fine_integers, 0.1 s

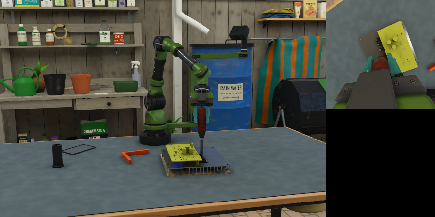R 407 132 189, 37 -12 -92, -30 -95 0, 40. Camera 1863 -316 510, -97 19 -17, 19 98 -1
40689,13181,18851,29800,-4588,6078,4032

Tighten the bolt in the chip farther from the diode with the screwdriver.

40628,13135,18380,29788,-4609,6101,34
